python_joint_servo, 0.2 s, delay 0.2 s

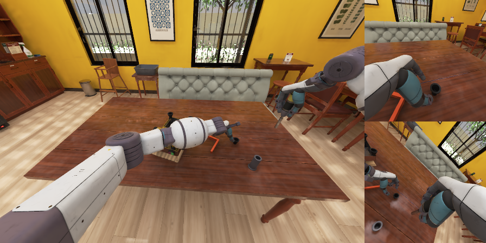R joints 77 70 -33 105 66 -83 18, 707 -495 344, -6 -11 -99, 99 8 -7, 22, tips 21 31 152, 33 74 153, 8 73 154. L joints 92 4 -86 71 37 -44 88, 811 -332 75, -4 -55 -83, -100 8 -1, 34, tips 22 -21 153, 21 -95 155, 8 -54 93. Torso joints 453. Base. Head 0 38. Camera 216 0 663, 79 0 -62, 0 -100 0
right.servo_j([1.349, 1.230, -0.568, 1.840, 1.153, -1.457, 0.315])
right.gripper.move(0.022)
right.move_thumb(0.021, 0.031, 0.152)
right.move_index(0.033, 0.074, 0.153)
right.move_middle(0.008, 0.073, 0.154)
left.servo_j([1.602, 0.069, -1.496, 1.243, 0.646, -0.761, 1.542])
left.gripper.move(0.034)
left.move_thumb(0.022, -0.021, 0.153)
left.move_index(0.021, -0.095, 0.155)
left.move_middle(0.008, -0.054, 0.093)
torso.move(0.453)
base.move(0.000, 0.000, 0.000)
head.move(0.000, 0.664)

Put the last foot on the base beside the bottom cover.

right.servo_j([1.351, 1.230, -0.568, 1.840, 1.154, -1.460, 0.316])
right.gripper.move(0.007)
right.move_thumb(0.023, 0.051, 0.146)
right.move_index(0.031, 0.062, 0.149)
right.move_middle(0.008, 0.067, 0.151)
left.servo_j([1.580, 0.019, -1.497, 1.184, 0.613, -0.755, 1.551])
left.move_thumb(0.022, -0.020, 0.153)
left.move_middle(0.008, -0.055, 0.093)
head.move(-0.002, 0.666)
